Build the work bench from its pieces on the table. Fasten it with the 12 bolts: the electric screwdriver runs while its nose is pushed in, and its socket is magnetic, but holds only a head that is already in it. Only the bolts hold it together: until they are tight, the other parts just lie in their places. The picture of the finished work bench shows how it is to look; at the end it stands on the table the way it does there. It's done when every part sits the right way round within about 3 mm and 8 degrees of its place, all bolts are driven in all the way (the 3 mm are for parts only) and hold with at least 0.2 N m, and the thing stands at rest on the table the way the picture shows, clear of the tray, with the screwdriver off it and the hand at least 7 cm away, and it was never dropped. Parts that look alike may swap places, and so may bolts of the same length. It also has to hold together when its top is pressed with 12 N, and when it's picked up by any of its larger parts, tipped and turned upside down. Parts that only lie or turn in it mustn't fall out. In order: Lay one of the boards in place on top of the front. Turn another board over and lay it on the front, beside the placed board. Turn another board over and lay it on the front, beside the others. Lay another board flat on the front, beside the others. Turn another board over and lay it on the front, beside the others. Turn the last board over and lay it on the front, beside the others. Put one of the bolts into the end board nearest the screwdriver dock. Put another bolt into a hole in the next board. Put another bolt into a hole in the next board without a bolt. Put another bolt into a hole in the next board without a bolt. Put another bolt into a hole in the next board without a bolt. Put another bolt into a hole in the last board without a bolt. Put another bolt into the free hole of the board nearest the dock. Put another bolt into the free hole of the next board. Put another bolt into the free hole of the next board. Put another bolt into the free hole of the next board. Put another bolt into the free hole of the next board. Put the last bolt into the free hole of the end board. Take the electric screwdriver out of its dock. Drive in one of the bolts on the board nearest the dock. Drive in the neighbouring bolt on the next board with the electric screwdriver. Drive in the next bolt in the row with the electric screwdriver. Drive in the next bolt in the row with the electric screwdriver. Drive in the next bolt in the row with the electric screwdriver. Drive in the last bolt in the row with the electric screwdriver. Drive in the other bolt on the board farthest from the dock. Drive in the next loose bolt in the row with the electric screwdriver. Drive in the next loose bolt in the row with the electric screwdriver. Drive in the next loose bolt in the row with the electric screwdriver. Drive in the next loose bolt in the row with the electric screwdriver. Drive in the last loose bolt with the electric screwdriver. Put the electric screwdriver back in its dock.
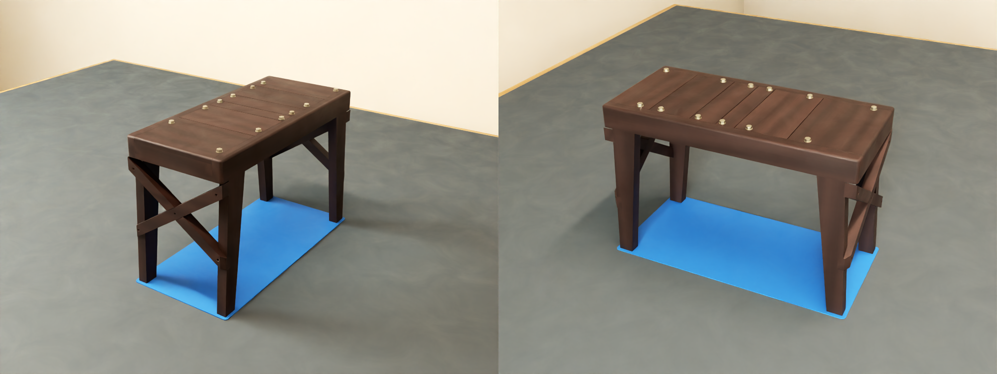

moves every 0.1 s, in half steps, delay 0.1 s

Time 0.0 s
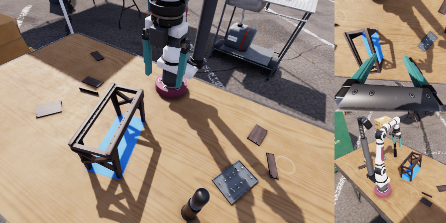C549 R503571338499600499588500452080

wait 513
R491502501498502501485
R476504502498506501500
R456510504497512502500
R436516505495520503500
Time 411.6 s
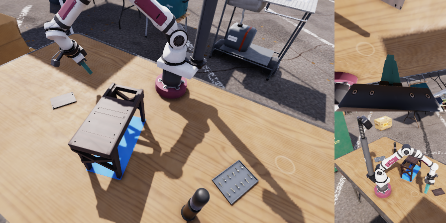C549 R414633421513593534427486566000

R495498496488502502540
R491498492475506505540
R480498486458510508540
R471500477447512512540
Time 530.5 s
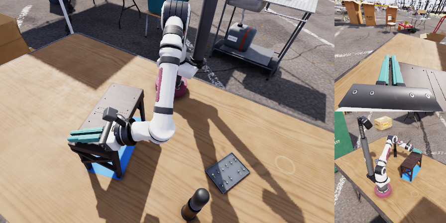C549 R442602311405530505506499600006

R503504498
R503504498
R503504498
R499504498
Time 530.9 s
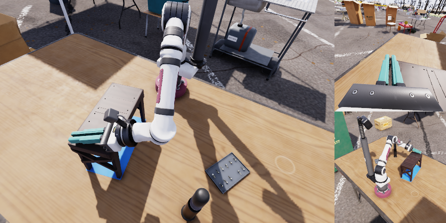C549 R443603310405530506506499600006

hold
R497504499
hold
R498504501
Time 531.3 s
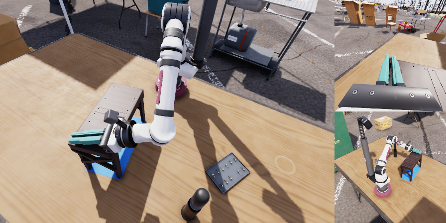C549 R442604310405530506506499600006

hold
R500502500
R502502499
hold
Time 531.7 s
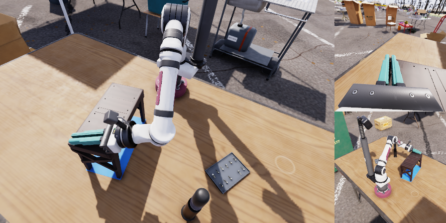C549 R442605310405530505506499600006

hold
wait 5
R500502500
R500504500
R500506500
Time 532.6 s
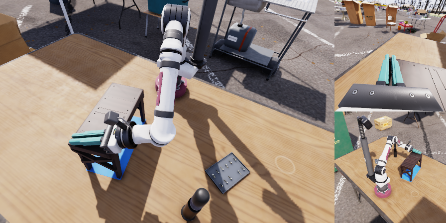C549 R442605310405530505506499600006

R500504500500502500504
hold
hold
hold
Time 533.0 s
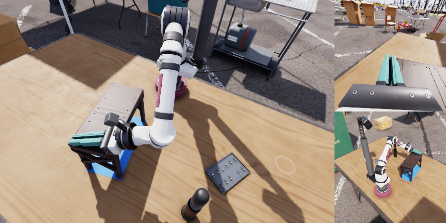C549 R442606310405530506506499600010

hold
hold
hold
hold
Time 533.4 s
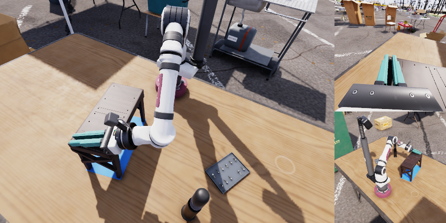C549 R442606310405530506506499600010

hold
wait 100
R503498501
R506490499
R518480495494498497504
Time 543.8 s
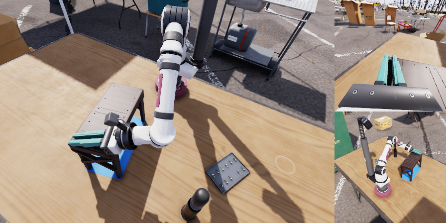C549 R443605310405530506506499600010

R536468491482498489500
R559464482473498481500
R581468472466498473500
R592480468465498467504
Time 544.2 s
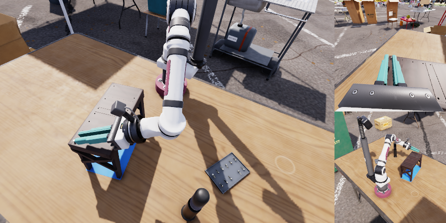C549 R451599308407537501505511599010

R596494470466498464504
R600506473469500462500
R607516473473500460500
R612522478474500459500
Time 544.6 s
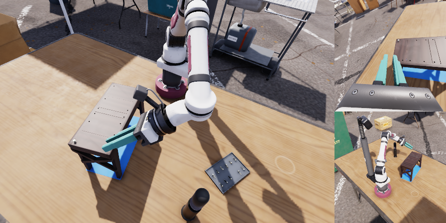C549 R475598301422560486511536593014

R615526483477502460500
R611532489481502458503
R606536492483504459500
R604540500488508459494
